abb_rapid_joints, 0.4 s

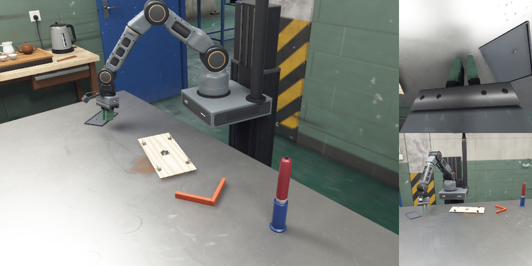R joints 16 43 101 13 29 130, 537 -119 812, 15 7 -99, 38 -92 -1, 11. Torso joints 480. Base. Camera 825 1337 1477, -40 -79 -47, -89 46 -2
MoveAbsJ [16.4,43.2,100.6,13.1,29.2,130.2], vmax, fine, tool0;
g_MoveTo 10.8;
Set_torso [480.2];
Set_base [0.0,0.0,0.0];

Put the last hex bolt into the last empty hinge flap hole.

MoveAbsJ [23.3,47.2,93.0,6.8,28.7,158.1], vmax, fine, tool0;
